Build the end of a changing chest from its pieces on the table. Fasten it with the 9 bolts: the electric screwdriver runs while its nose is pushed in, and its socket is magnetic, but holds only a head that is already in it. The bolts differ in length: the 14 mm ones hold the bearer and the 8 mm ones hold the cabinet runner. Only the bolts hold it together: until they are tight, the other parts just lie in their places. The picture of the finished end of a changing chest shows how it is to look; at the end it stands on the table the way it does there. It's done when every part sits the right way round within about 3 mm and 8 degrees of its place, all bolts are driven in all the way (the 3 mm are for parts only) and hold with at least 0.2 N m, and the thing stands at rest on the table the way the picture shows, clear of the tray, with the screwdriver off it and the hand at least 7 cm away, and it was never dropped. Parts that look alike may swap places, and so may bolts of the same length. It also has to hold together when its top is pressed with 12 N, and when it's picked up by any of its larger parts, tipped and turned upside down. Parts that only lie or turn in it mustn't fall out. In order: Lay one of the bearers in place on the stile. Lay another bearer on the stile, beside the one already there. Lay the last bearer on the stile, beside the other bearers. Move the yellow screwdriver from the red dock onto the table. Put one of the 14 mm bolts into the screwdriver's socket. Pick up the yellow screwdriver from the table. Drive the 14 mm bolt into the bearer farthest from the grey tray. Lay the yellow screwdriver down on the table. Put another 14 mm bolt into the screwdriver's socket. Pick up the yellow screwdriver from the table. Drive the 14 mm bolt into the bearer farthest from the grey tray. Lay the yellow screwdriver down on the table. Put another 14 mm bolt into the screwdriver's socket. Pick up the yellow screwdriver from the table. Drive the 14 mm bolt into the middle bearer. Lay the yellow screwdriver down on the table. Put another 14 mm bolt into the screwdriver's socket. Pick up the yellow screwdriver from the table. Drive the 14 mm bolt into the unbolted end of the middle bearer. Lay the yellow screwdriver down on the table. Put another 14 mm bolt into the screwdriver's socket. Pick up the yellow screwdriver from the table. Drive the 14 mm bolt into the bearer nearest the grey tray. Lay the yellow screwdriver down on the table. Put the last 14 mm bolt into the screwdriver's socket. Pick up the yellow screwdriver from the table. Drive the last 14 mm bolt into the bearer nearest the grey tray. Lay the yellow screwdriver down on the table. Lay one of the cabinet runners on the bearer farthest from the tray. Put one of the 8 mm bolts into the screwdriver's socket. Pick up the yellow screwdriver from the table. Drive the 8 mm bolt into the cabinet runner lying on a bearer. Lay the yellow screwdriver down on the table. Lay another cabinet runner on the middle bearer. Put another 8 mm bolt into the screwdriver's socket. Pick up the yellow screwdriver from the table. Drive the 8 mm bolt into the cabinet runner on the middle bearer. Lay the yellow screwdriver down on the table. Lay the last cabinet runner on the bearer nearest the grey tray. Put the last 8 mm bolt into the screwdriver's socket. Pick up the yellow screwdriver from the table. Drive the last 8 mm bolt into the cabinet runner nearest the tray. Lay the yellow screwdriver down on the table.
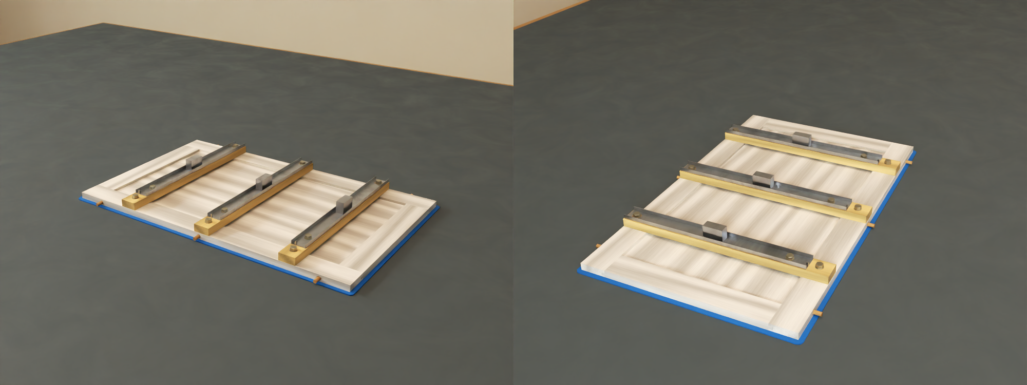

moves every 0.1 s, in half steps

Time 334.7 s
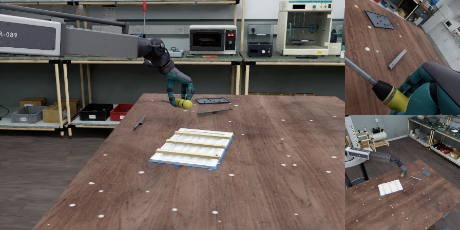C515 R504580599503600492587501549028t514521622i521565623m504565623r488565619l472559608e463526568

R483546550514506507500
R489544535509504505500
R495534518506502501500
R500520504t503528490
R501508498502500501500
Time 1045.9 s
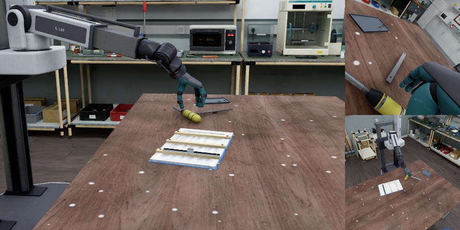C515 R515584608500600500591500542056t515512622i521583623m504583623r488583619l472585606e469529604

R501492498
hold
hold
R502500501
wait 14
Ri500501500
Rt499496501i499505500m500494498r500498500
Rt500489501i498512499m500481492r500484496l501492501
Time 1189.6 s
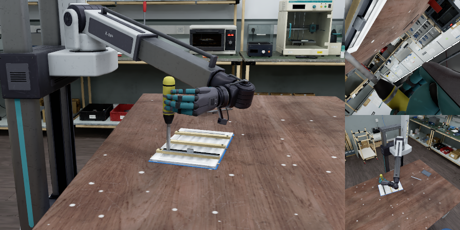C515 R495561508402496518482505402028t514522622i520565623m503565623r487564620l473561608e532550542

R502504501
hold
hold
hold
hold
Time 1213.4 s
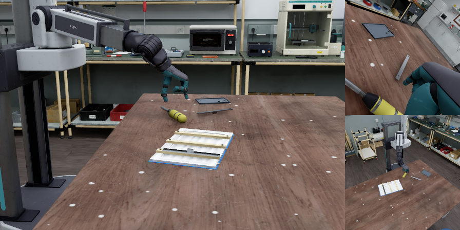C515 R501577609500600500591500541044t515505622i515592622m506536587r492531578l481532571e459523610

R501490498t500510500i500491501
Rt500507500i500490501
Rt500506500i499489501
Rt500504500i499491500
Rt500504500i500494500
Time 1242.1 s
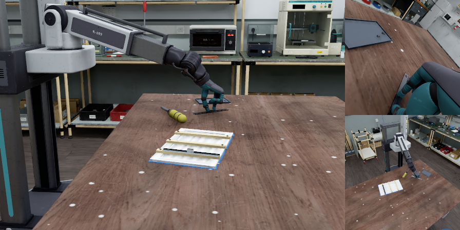C515 R539596634500600500590500543002t515530621i516559622m506535583r491531575l483531567e494538628

Rr500499496
Rm500499496r500499496l501500496
Rt501507498m501499496r500499496
Rm501499496r500499496l501500497
Rm500499496r500499496l501500497
Rm500499496r500499496
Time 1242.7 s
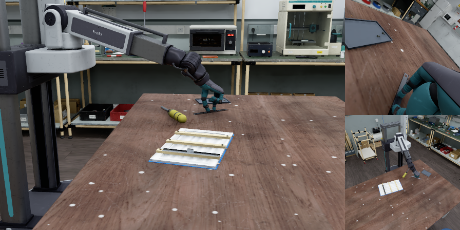C515 R539596634500600500590500543001t515530621i516559622m507533576r492529569l483531561e494538628

Rt501508498
Rr500500497
hold
R502498501
R502494501r500501498
R500486500
R501478498
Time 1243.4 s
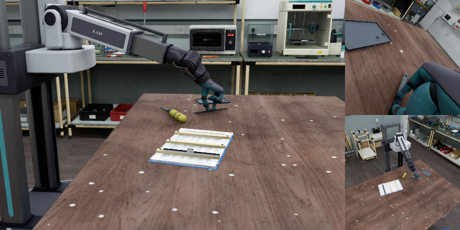C515 R539594635500600500590501543000t515530621i516559622m507532573r492529566l483531559e494537628

R501472498t502508498
R503474499
R502484501
Rt501508498
hold
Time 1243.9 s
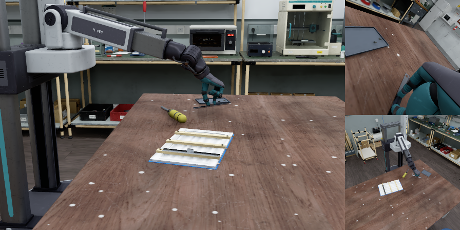C515 R540589635500600500590501543000t516530622i516559622m507532573r492529566l483531559e494533628

hold
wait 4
R501494498
R501488498
R499480493501502498500i501493498
R497472485500504500500
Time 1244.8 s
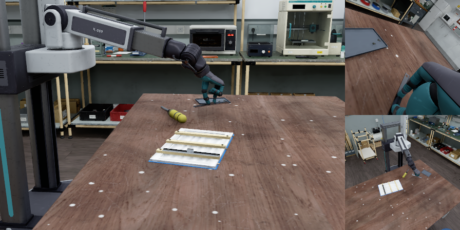C515 R540587634500600500590500543000t516530622i516559622m507532573r492529566l483531559e493531627

R495476466500508500500
R491486446500510500500
R488494431499514502500
R486500426499516502500
R485502423499516502500
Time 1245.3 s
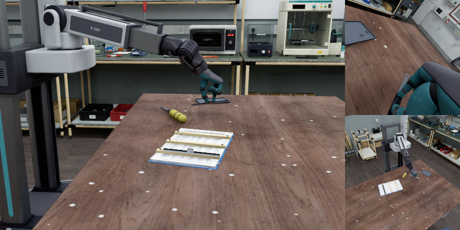C515 R537583620500600500594500533000t516530622i516559622m507532573r492529566l483531559e490528618

R485500423499516502500
R487500424499516502500t500508497
R487500424499516502500
R486500421499516502500
R486500421497516501500
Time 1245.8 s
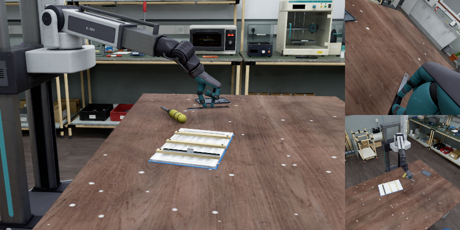C515 R533583599498600500598502519000t515531621i516559622m507532573r492529566l483531559e487528603

R488502422497516501500
R487502424499516502500
R485500423499516502500
R485500425499516502500
R485500425499516502500
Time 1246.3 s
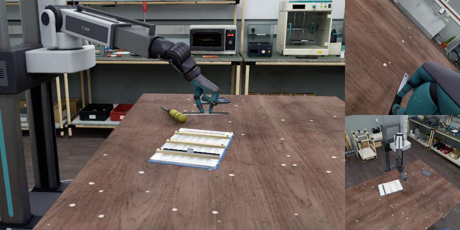C515 R529583578497600500600503504000t515531621i516559622m507532573r492529566l483531559e483528589

R485500425499516502500
R485500423497516501500
R487500424497516501500
R487500424499516502500t501508498
R487498424499516502500
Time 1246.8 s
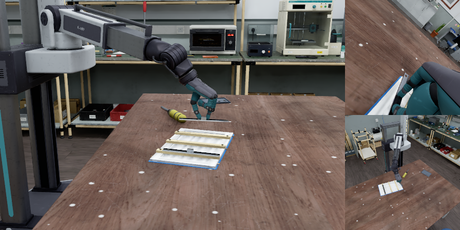C515 R524583557496600501599504489000t515531621i516559622m507532573r492529566l483531559e481528574

R485498423500516500500
R485498423500516500500
R485500423499516502500
R487500424499516502500
R488500427498516504500
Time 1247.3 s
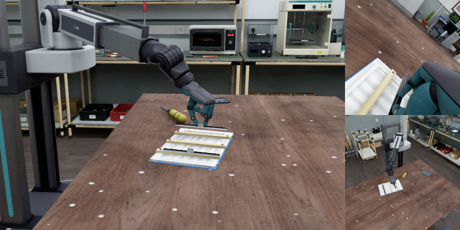C515 R520583537495600502597505475000t515531621i516559622m507532573r492529566l483531559e479528558

R491500435499514506500
R496504451503510513500
R502510470504506518500
R505510485504502518500
R507506495503500515500
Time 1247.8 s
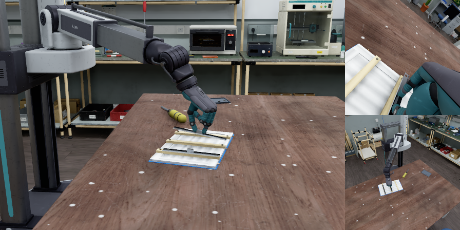C515 R519585525486599505593515467000t515531621i516559622m507532573r492529566l483531559e484527547

R504502500502500510500
hold
hold
hold
hold
R502500501
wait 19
Rt502508498
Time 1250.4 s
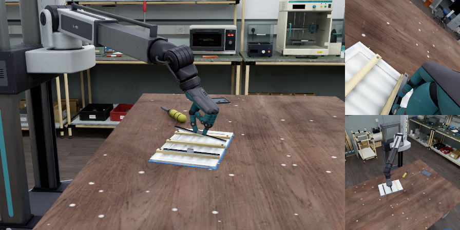C515 R519585525480598506592521467000t515531621i516559622m507532573r492529566l483531559e487527547

hold
hold
Rt501508498
R502504501502500501500
R502508501
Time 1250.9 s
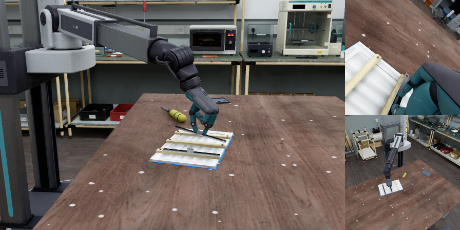C515 R519585525480598506592521467000t516531622i516559622m507532573r492529566l483531559e487527546

R503510499501502503500
R503510499501502503500
R502510501501500503500t500508497
R502510501
R500508500
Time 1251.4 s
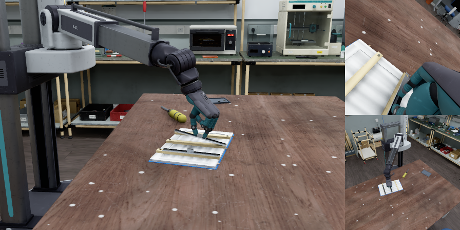C515 R519588525478597507592523467000t516531621i516559622m507532573r492529566l483531559e488529546

R500506500
R499504502499500497500
R498502504t501508498
R498502504499500497500i501494499
R498502504
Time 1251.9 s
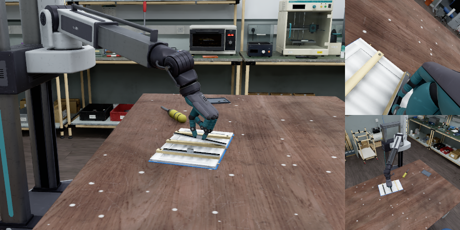C515 R519589525480598507592521467001t515530622i516559622m507532573r492529566l483531559e486530546

R497502501499500497500
R498500499499500497500i501493498
R497502501499500497500
R498502504499500497500
R498502504499500497500
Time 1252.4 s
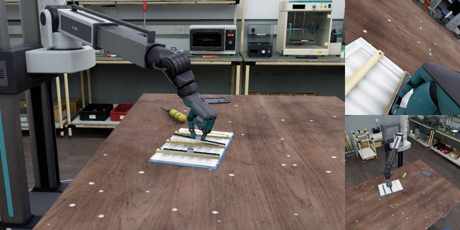C515 R518590525483598506593518467000t515530622i516559622m507532573r492529566l483531559e484531547

R499502502498500495500
R499504502497500492500
R499504502497500492500
R497506501496500491500
R497506501497500489500
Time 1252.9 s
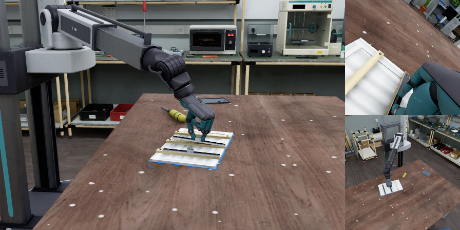C515 R518591525489599504594511467000t515530622i516559622m507532573r492529566l483531559e481533549

R499506502497500489500
R500504500497500492500
R500502500498500495500t501506498i501494499
Rt500505498i500496499r500500499
Rt500501500i500499500m500500501r500500501l500500501
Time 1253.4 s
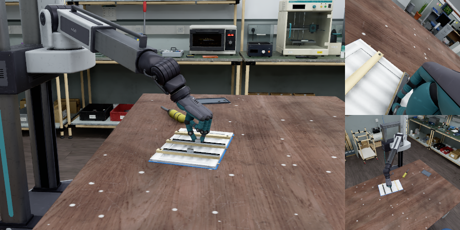C515 R518591525496600502594504466000t516532621i517557621m507533573r492529566l483531559e477535550

Rt499496501i499504501m500500503r500500503l500500502
Rt500492502i499511502m499501507r499501507l500500506
Rt500492501i499513502m499503509r499501508l500501508
Rm499503509r499501507l500501508
Rm500502506r500501503l500500502
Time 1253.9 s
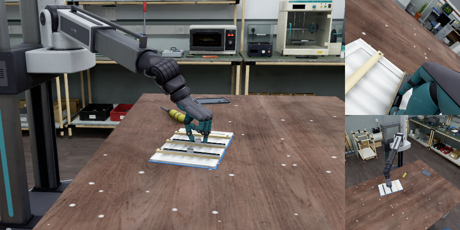C515 R518592525496600502594505466012t515525622i516569623m506535582r492530575l482531566e477535550

Rm500501504r500501503l500501504
Ri500501500m500501502
hold
hold
Rm500500501
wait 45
R502496501
R502490501
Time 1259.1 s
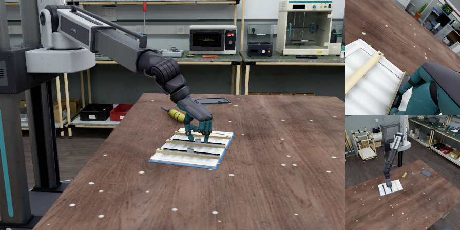C515 R518592525496600502594505466015t515524622i516571623m506536587r492531578l482532570e477535550

R502482501
R500476500
R496474494502500505500
R491474482503500511500
R485476468506500519500
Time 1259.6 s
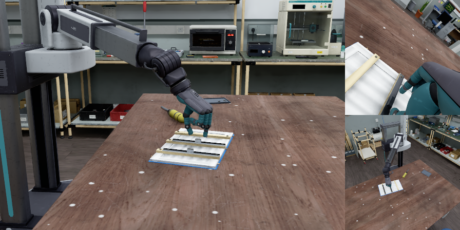C515 R517586524492600503594508467015t515524622i516571623m506536587r492531578l482532570e478529547

R479482458508500524500
R482488464507500522500
R488490476504500513500
R492494489503500508500
hold
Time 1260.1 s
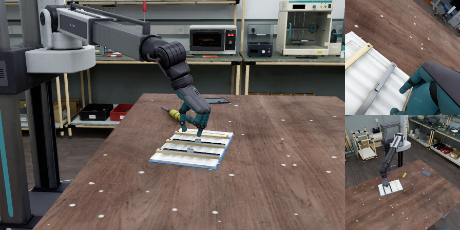C515 R512582516478597508592523467015t515524622i516571623m506536587r492531578l482532570e482524538

R502500501
hold
hold
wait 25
R502496501
R502490501
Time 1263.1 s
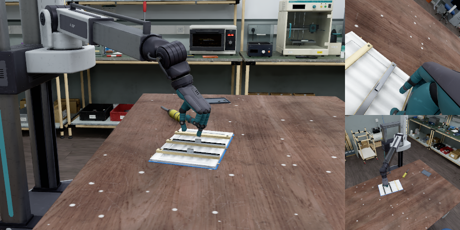C515 R512582516477597508591524467015t515524622i516571623m506536587r492531578l482532570e482524537

R502482501
R502476501
R502476501
R502482501
R502490501
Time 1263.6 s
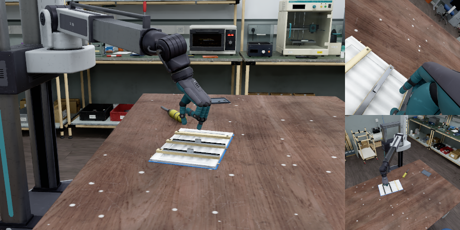C515 R512577516477597508591524467015t515524622i516571623m506536587r492531578l482532570e482519538

hold
hold
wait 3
B495503500
B483510500
B470518500
